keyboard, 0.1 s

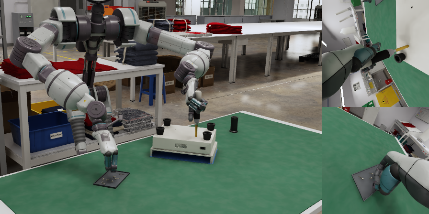R -185 683 1501, 5 100 1, 32 0 -95, 0, tips 24 50 133, 28 66 135, 9 55 85. L 237 471 1726, 80 44 -40, 51 -17 84, 0, tips 84 -118 98, 31 -55 103, 7 -53 92. Base. Camera 715, 1 26 97, 100 -3 0

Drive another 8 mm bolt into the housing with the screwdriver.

L> r1 s1 j1
